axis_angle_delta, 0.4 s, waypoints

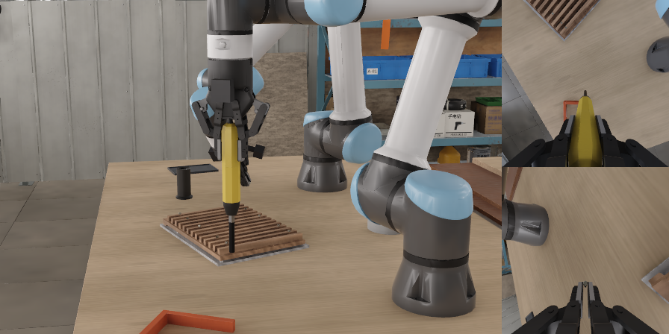R 321 -243 82, -40 -44 -81, 39 71 -58, 6. L 431 400 301, 0 0 -100, -91 41 0, 29. Camera 569 1569 539, -14 -96 -23, -99 15 0

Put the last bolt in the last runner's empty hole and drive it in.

right position: -2.0 14.4 0.5; rotation: 0.55 0.62 0.56 26.2; gripper: 0.6
left position: 0.0 0.0 0.1; rotation: -0.95 -0.30 -0.12 0.1; gripper: 1.9
